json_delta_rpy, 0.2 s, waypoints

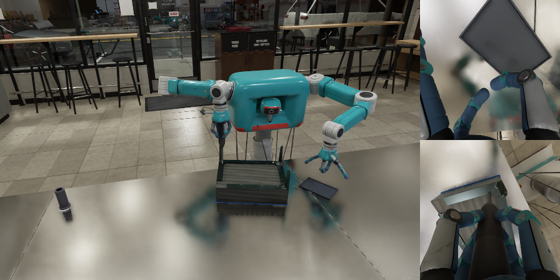R 353 -332 243, 0 3 -100, -25 97 3, 25, tips 0 -19 122, 18 0 122, 0 19 122, -19 0 122. L 496 133 72, 0 0 -100, 59 -80 0, 7, tips 0 10 112, 96 0 108, 0 -11 111, -96 0 109. Base. Camera 1484 -544 793, -89 12 -45, 15 99 -3

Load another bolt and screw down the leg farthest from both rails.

{"right": {"position": {"x": 0.0, "y": -0.4, "z": -0.8}, "grip": 0.08, "thumb": {"thumb_x": 0.0, "thumb_y": 25.1, "thumb_z": -15.1}, "index": {"index_x": -33.9, "index_y": -3.0, "index_z": -26.0}, "middle": {"middle_x": 0.0, "middle_y": -35.0, "middle_z": -26.0}, "ring": {"ring_x": 35.0, "ring_y": -3.0, "ring_z": -26.0}}, "left": {"position": {"x": -0.2, "y": 0.0, "z": 0.2}, "thumb": {"thumb_x": 0.0, "thumb_y": -0.1, "thumb_z": 0.1}, "index": {"index_x": 0.1, "index_y": 0.0, "index_z": -0.1}, "middle": {"middle_x": 0.0, "middle_y": -0.1, "middle_z": -0.3}, "ring": {"ring_x": -0.3, "ring_y": 0.0, "ring_z": -0.3}}, "base": {"forward": 0.1, "left": 0.0, "turn_left": 0.0}}
